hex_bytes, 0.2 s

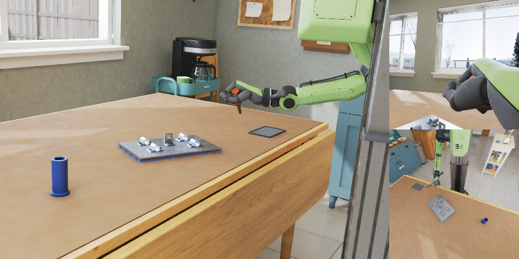R 104 295 1496, -81 54 -24, -58 -66 48, 0, tips 35 65 102, 20 40 65, 6 39 65, -10 37 59. Base. Camera 466, 1 25 97, 100 -5 0

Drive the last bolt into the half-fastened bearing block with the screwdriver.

7D68EC8877B58D494DFFF800800800800800800800800800800800800800800800
